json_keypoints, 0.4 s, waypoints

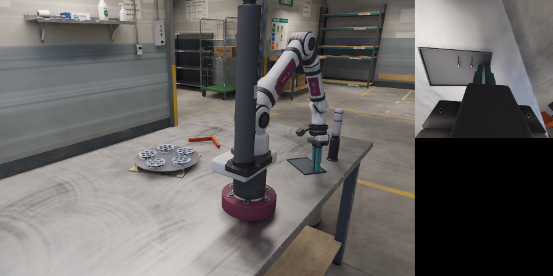R -74 -374 18, -9 7 -99, -80 59 11, 6. Camera -425 704 510, 61 -72 -33, -77 -64 -1
{"arm": {"points": [-63.4, -382.1, 136.8, -64.1, -381.9, 16.1, -84.9, -366.4, 19.1]}}

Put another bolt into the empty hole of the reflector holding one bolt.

{"arm": {"points": [-55.1, -380.4, 158.7, -51.5, -381.3, 38.1, -71.8, -366.2, 40.1]}}
